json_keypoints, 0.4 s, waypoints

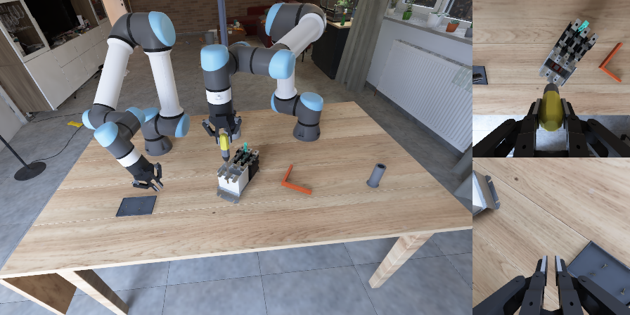R 454 -331 104, 1 33 -95, 55 -79 -27, 12. L 449 -41 300, -1 0 -100, 0 100 0, 30. Camera 1102 -23 760, -76 2 -65, 8 100 -6
{"right": {"points": [452.8, -370.5, 217.9, 445.5, -318.8, 108.7, 463.0, -344.0, 100.3]}, "left": {"points": [450.2, -41.1, 419.7, 448.8, -16.1, 299.8, 448.8, -66.1, 299.8]}}

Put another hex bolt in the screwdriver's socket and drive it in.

{"right": {"points": [466.7, -406.8, 200.3, 467.7, -379.9, 82.3, 470.7, -411.4, 79.4]}, "left": {"points": [449.3, -40.8, 414.7, 447.8, -31.1, 294.7, 447.8, -51.1, 294.8]}}
